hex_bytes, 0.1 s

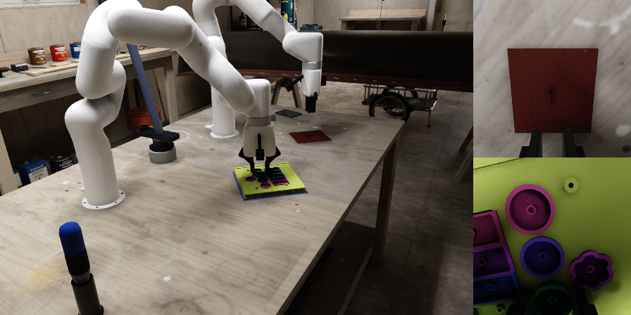R 55 509 1104, 1 100 0, -100 1 3, 34. L 283 416 1479, 0 100 0, -16 0 99, 17. Camera 555, -2 39 92, 100 4 0

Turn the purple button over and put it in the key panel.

80C805807800800800BAE800800800800800800D02
